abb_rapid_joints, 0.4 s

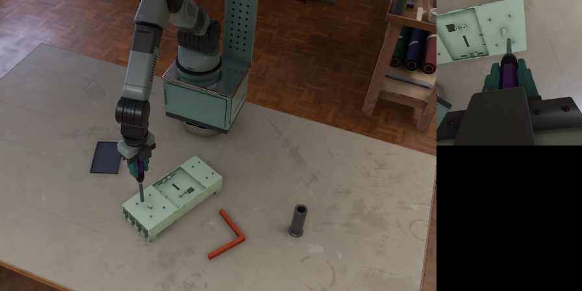R joints 3 36 8 97 -7 48 -58, 504 0 236, -1 0 -100, 92 -39 0, 27. Camera 1345 531 1347, -66 -23 -72, -37 93 4
MoveAbsJ [2.5,36.2,8.2,97.3,-6.6,47.5,-58.0], vmax, fine, tool0;
g_MoveTo 26.8;

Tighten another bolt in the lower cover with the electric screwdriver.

MoveAbsJ [3.0,36.5,8.1,97.3,-6.8,47.1,-58.5], vmax, fine, tool0;
g_MoveTo 0.0;
